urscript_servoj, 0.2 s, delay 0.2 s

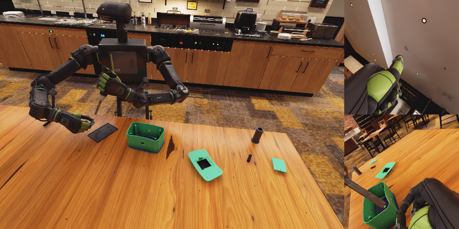R joints 62 44 -58 76 127 -65 6, 519 -119 192, -50 73 -46, 84 53 -7, 0, tips 18 39 106, 19 51 108, 7 44 66, -10 41 59, -21 40 54. L joints 57 25 -61 94 16 35 133, 436 -68 402, -55 -76 35, -78 32 -53, 0, tips 54 -100 78, 22 -41 76, 6 -35 73, -11 -33 71, -28 -43 77. Torso joints 359. Base. Camera 1233 146 748, -80 13 -59, 12 99 5
servoj([1.0821, 0.7733, -1.0045, 1.3277, 2.2171, -1.1269, 0.1081]) # right
rq_move(255) # right
set_thumb([0.018, 0.039, 0.106]) # right
set_index([0.019, 0.051, 0.108]) # right
set_middle([0.007, 0.044, 0.066]) # right
set_ring([-0.010, 0.041, 0.059]) # right
set_little([-0.021, 0.040, 0.054]) # right
servoj([1.0021, 0.4366, -1.0589, 1.6369, 0.2826, 0.6138, 2.3142]) # left
rq_move(255) # left
set_thumb([0.054, -0.100, 0.078]) # left
set_index([0.022, -0.041, 0.076]) # left
set_middle([0.006, -0.035, 0.073]) # left
set_ring([-0.011, -0.033, 0.071]) # left
set_little([-0.028, -0.043, 0.077]) # left
set_torso([0.359])
set_base([0.000, 0.000, 0.0000])

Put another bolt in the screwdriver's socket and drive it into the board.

servoj([1.1470, 0.7663, -1.0311, 1.3530, 2.1616, -1.1600, 0.1602]) # right
set_thumb([0.020, 0.049, 0.101]) # right
set_index([0.021, 0.043, 0.103]) # right
set_middle([0.007, 0.045, 0.063]) # right
set_ring([-0.010, 0.042, 0.057]) # right
set_little([-0.021, 0.041, 0.051]) # right
servoj([1.0056, 0.4373, -1.0602, 1.6366, 0.2804, 0.6145, 2.3142]) # left
set_thumb([0.055, -0.100, 0.078]) # left
set_index([0.022, -0.042, 0.073]) # left
set_middle([0.005, -0.038, 0.069]) # left
set_ring([-0.011, -0.034, 0.069]) # left
set_little([-0.028, -0.043, 0.075]) # left
set_base([0.000, 0.000, -0.0001])
